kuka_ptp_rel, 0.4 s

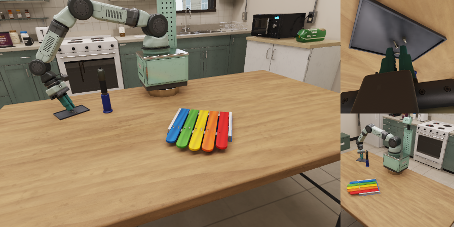R joints 80 70 -4 74 19 60 18, 107 -517 32, 17 39 -91, -92 40 0, 11. Camera 1168 -337 431, -86 28 -43, 32 95 -4

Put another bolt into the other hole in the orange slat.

PTP_REL {A1 0.39, A2 1.29, A3 0.64, A4 -0.39, A5 0.61, A6 1.13, A7 0.01}
